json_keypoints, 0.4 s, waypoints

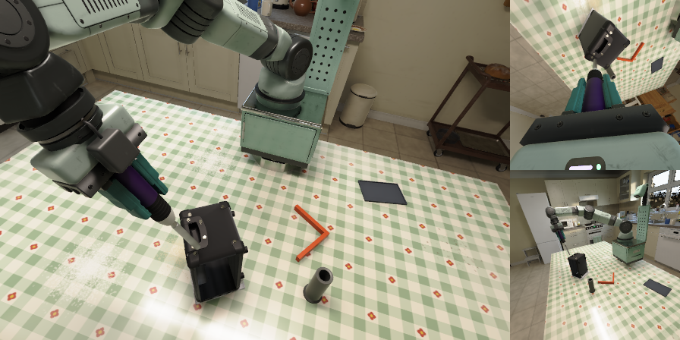R 589 -104 369, -15 35 -92, -98 10 19, 30. Camera 764 76 651, -70 -14 -70, -28 95 9
{"arm": {"points": [606.7, -146.1, 479.4, 613.0, -106.4, 363.7, 564.4, -101.6, 373.4]}}

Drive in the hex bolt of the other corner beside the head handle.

{"arm": {"points": [621.9, -176.5, 469.5, 608.0, -122.8, 362.6, 588.7, -121.4, 367.7]}}
